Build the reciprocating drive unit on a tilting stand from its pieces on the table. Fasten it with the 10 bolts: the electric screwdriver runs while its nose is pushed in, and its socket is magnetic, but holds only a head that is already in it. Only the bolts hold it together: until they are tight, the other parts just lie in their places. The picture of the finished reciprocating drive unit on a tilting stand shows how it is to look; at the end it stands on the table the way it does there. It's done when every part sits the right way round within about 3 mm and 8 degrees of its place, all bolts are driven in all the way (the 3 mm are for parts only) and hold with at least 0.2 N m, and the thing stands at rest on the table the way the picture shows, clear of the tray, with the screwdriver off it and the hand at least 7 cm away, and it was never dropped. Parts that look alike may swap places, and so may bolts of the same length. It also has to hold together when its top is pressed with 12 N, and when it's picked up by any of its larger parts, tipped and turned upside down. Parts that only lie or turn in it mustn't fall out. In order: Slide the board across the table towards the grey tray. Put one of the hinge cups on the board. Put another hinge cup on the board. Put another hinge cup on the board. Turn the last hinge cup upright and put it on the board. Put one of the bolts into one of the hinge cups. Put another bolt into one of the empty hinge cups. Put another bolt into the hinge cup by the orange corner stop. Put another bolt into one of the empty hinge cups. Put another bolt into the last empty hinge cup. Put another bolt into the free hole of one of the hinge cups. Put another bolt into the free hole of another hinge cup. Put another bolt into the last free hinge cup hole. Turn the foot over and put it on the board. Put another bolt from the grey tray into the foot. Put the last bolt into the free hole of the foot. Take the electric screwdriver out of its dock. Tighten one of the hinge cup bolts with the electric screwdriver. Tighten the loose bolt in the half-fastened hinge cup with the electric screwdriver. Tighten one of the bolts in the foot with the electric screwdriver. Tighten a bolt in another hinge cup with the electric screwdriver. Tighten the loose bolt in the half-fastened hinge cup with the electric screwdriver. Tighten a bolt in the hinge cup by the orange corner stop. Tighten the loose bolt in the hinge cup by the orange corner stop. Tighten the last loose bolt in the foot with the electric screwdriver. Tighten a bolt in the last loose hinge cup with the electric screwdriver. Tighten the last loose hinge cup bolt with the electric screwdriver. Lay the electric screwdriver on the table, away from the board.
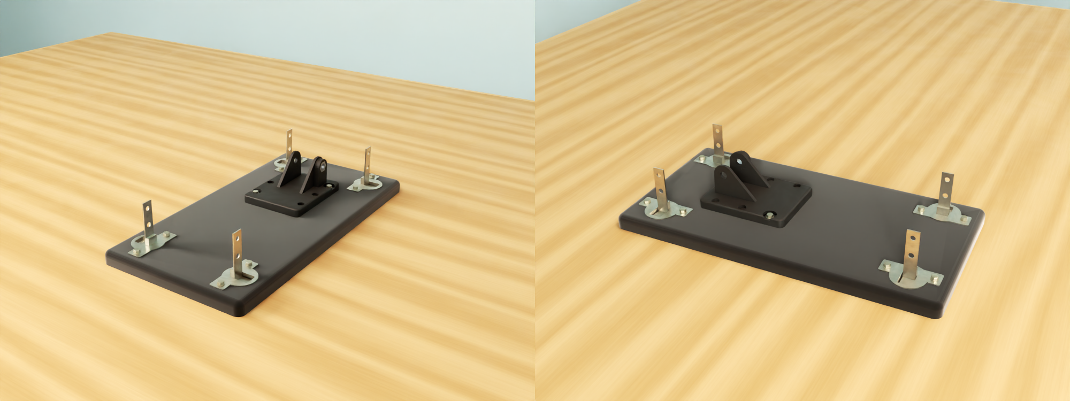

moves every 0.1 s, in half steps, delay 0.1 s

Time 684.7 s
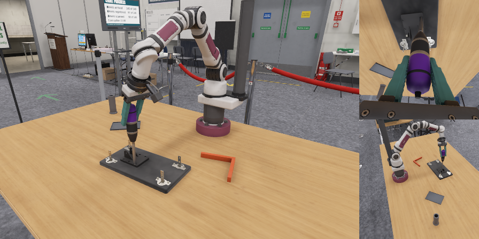C522 R457572425470591529432501426036

hold
hold
hold
hold
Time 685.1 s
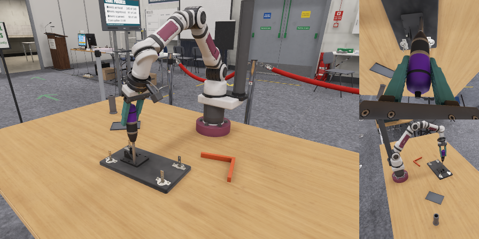C522 R457572425470591529432501426036

hold
hold
hold
hold
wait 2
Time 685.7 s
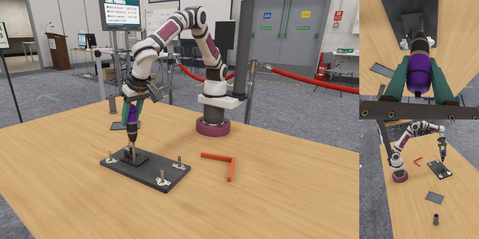C522 R457572425470591529432501426036

R500504500
hold
hold
hold
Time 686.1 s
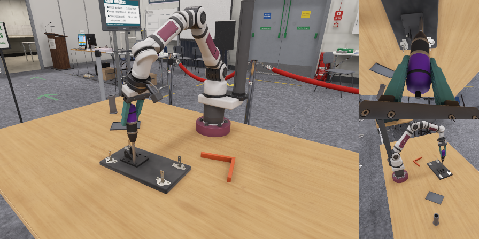C522 R457572424470591529432501426036

R500504500
hold
hold
hold
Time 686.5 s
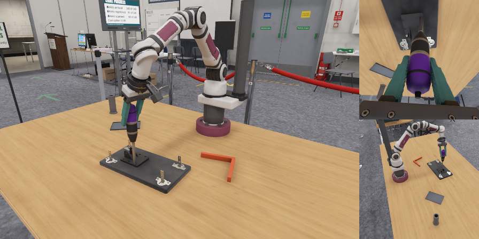C522 R457572424470591529432501426036

R500504500
R500506500
hold
hold
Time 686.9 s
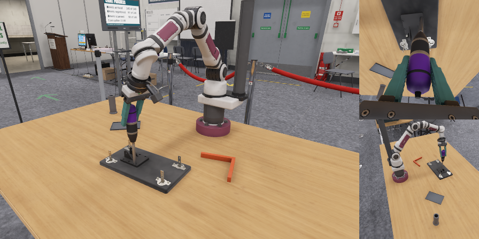C522 R457572424470591529432501426036

hold
hold
hold
hold
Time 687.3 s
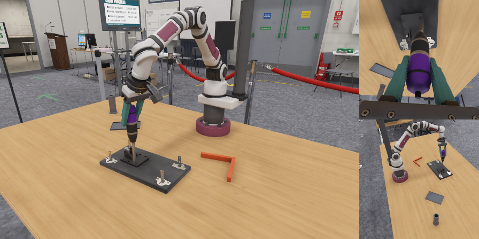C522 R457572424470591529432501426036

R500506500
hold
hold
hold
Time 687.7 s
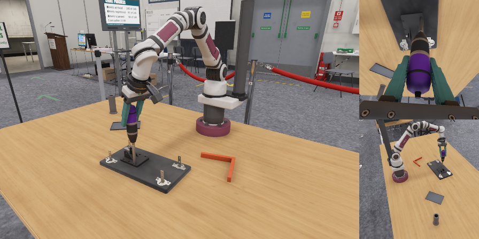C522 R457573424470591529432501426036

hold
hold
hold
hold
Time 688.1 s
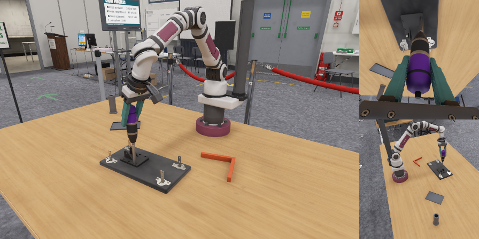C522 R457573424470591529432501426036

R500504500
R500506502
hold
hold
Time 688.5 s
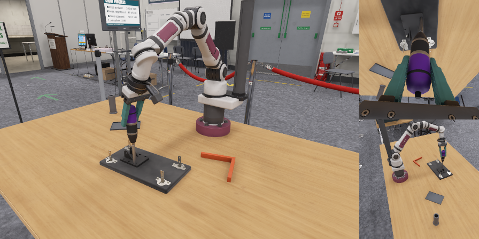C522 R457573425470591529433501426036

hold
R500506500
hold
hold
hold
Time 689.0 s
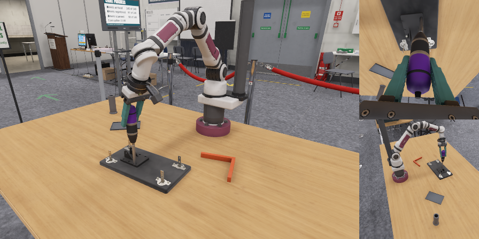C522 R457573424470591529432501426036

hold
hold
hold
hold
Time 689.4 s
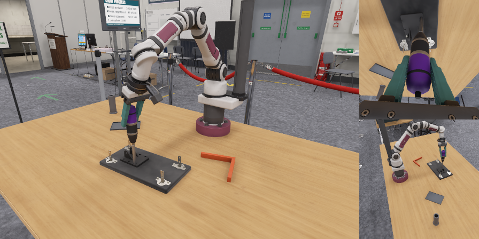C522 R457573424470591529432501426036

hold
hold
hold
hold
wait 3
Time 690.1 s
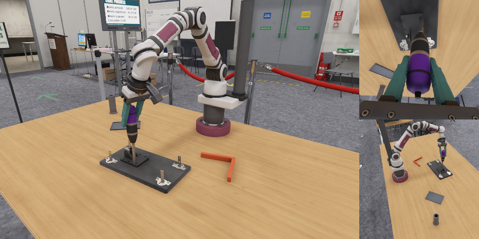C522 R457573424470591529432501426036

hold
hold
hold
hold
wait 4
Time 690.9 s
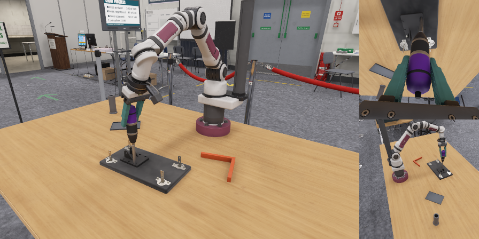C522 R457573424470591529432501426036

hold
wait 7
R500500500
R500496500
R502496502
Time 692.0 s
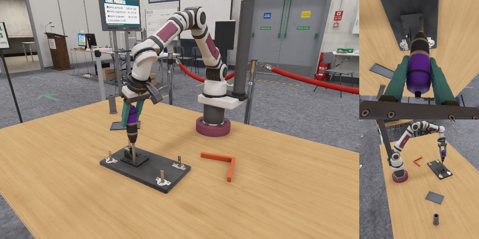C522 R457573424470591529432501426036

R507498505498500502500
R513500510495500505500
R516500514495500505500
R517502519493502507500
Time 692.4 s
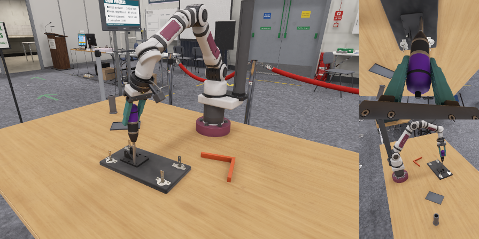C522 R458572425467590527433497426036

R521504523493502507500
R523506524493502507500
R523510524493502509500
R523510522493502509500
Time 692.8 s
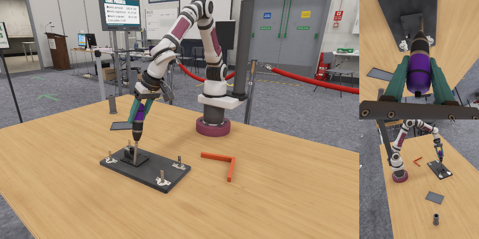C522 R462573429458589518433484427035

R521510521493502507500
R519510519493502505500
R517510519493500505500
R516510516495500505500
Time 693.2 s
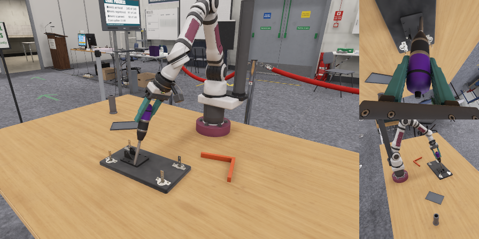C522 R466574433449585509436469430035

R512508512495502503500
R507502509498502500500
R503494505500502498500
R504486503500500498500
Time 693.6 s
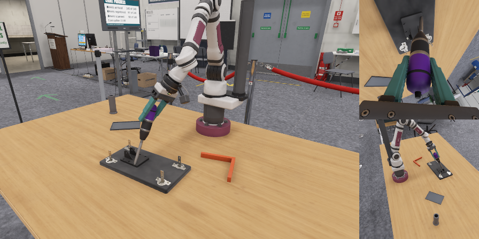C522 R469575436444582504438461432036

R505476497
R509472481505496497500
R520470462509494493500
R528470447514490490500
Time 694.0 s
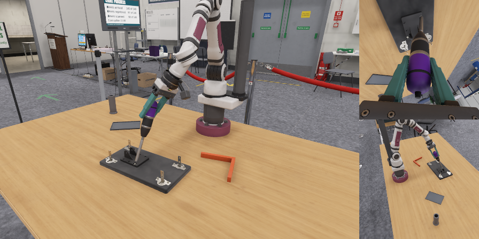C522 R470571434445584505438464430036

R534470436518484485500
R538470431523482481500
R540470431523480481500
R538470433521480483500
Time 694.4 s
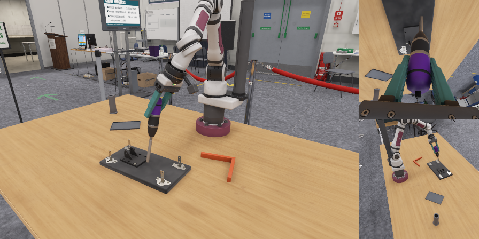C522 R477565422454588513442481421036

R534472436519482483500
R528480446514488488500
R520492459507492493500
R512502473
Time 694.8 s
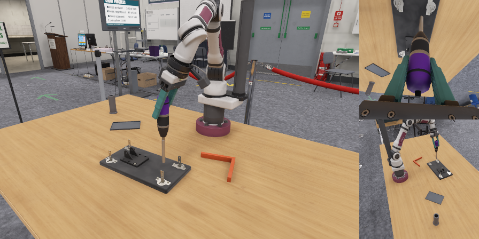C522 R485560408464591521451500413036

R504510488
R500508498500500500500
R500502500
hold
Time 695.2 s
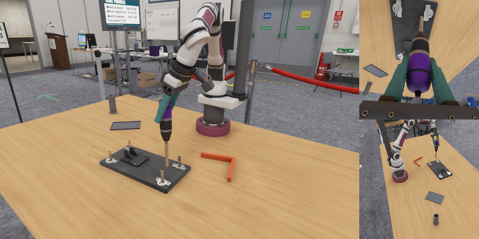C522 R486561405464591521453502412036

R500498500500500502500
hold
hold
hold
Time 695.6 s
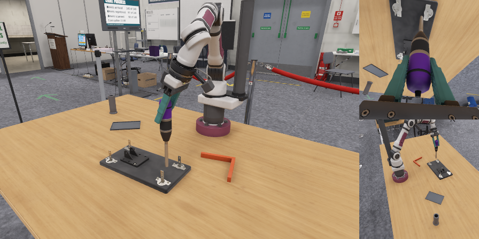C522 R486561405464591521453502412036

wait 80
R488498498
R462498494
R453500493
R470508496
R490516499
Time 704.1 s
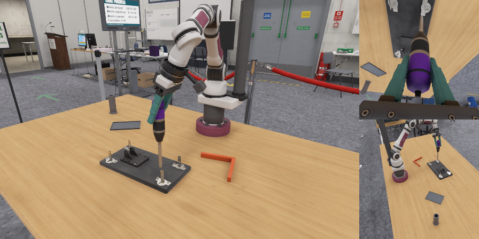C522 R480561404464591521453502412036

R500522500
R502526500
R502526500
R502522500
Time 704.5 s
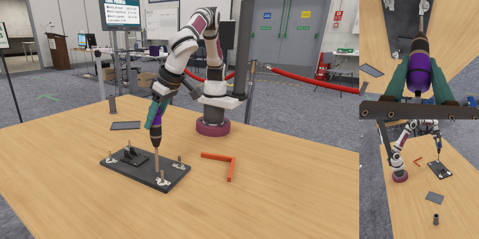C522 R479566404464591521453502412036

R500516500
R500512500
R500508500
R500506500
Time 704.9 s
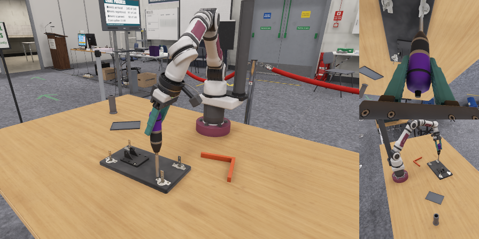C522 R479571404464591521453502412036

R500506500
R500508500
R500512500
R500510500
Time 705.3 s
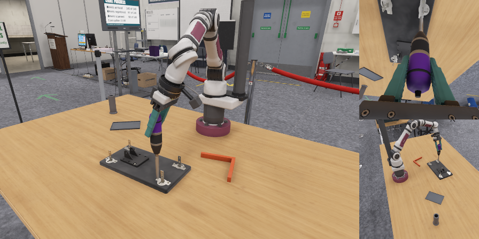C522 R479572404464591521453501412036

hold
hold
hold
hold
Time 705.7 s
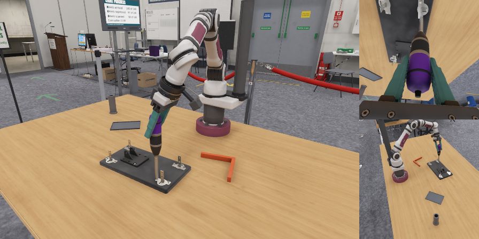C522 R478572404463591520453500412036

hold
R504508503
hold
R502506502
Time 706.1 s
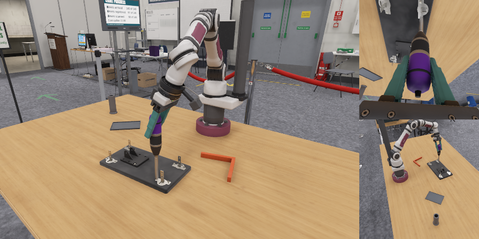C522 R479573404463591520453500412036

hold
hold
hold
hold
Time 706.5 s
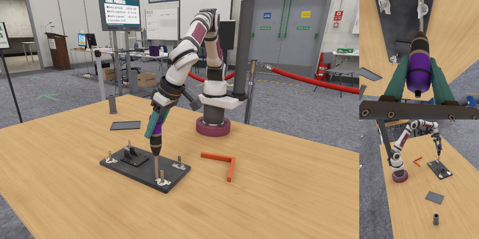C522 R478573404463591520453500412036

hold
hold
hold
hold
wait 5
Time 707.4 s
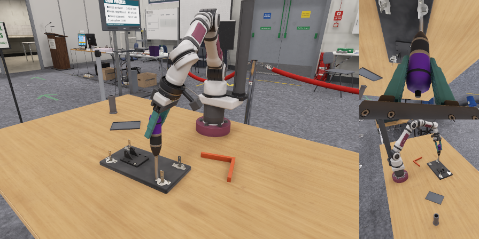C522 R479573404463591520453500412036

hold
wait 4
R500502500
R498498500
R496498497
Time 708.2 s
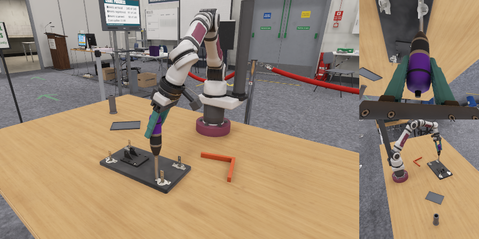C522 R478572403463591521453501412036

R498496498
R498494498
R500492500
R502490502
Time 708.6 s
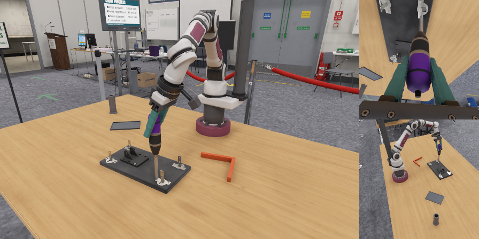C522 R478572403464591521453502412036

R503492505
R505494505
hold
hold
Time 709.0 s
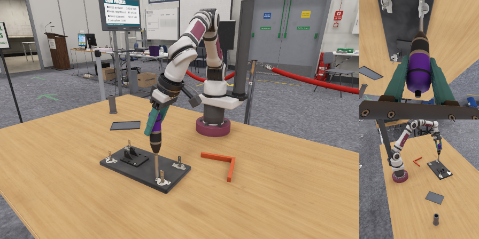C522 R478570404464591521453502412036

hold
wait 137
R495498495
R489498490
R487500490
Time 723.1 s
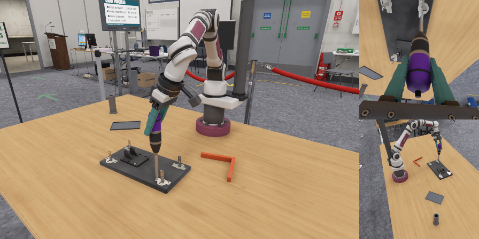C522 R478570403464591521453502412036

R487502490
R493504493
R497506495
R500506500
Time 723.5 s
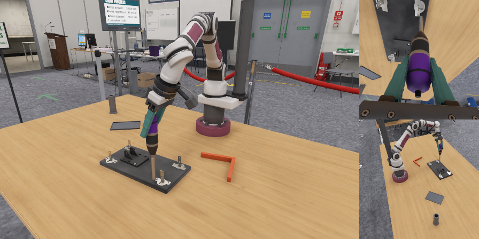C522 R476571401464591521453502412036

R500504500
R502502500
R504500503
R505498505
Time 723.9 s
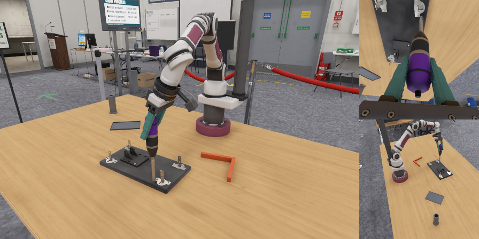C522 R476573401464591521453502412036

hold
R504498503
R504498503
R503498505
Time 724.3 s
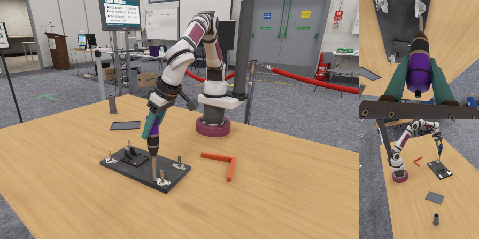C522 R477572402463591521453501412036

hold
R502500502
hold
R502498500
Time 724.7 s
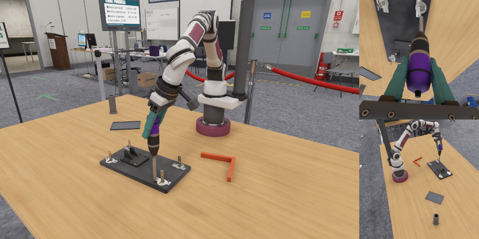C522 R477572402463591521453501412036

R500496500
R500492500
R502486500
R506488503
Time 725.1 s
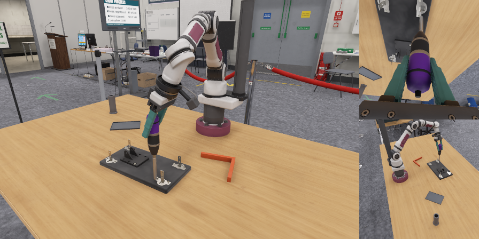C522 R477571403464591521453502412036

R505492505
R507496507
R507498507
hold
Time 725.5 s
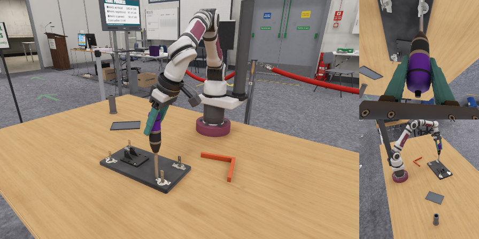C522 R478570404464591521453502412036

hold
hold
hold
hold
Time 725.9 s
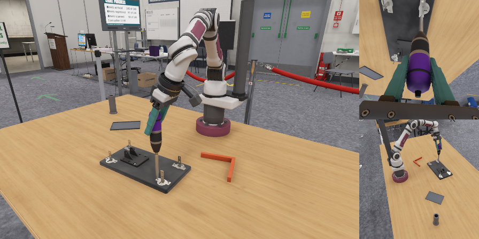C522 R478570404464591521453502412036

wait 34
R500496500
R502484500
R502470500
R504456499
R508448499
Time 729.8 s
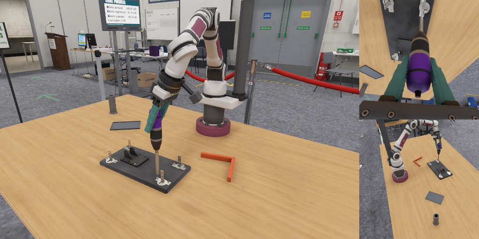C522 R479567404464591521453502412036

R514456502
R518472503
R524490503
R528504504
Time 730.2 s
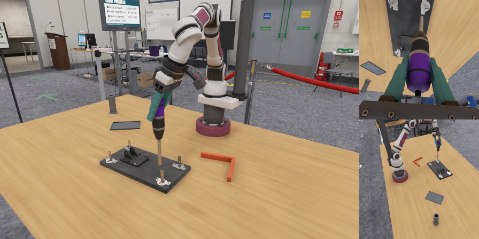C522 R481559404464591521453502412036

R520512503
R508514501
R502508500
R500502500
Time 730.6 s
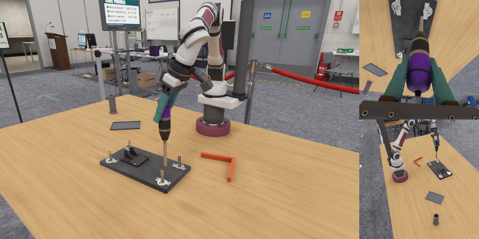C522 R485561405464591521453502412036

hold
hold
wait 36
R500492498
R499482494
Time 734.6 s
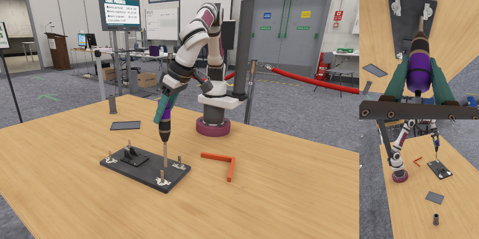C522 R485561405464591521453502412036

R496480485
R493486477
R492496471
R490506470
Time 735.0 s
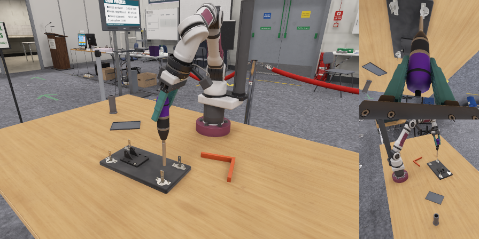C522 R484558401464591522453502412036

R493512479
R497514490
R499510496
hold
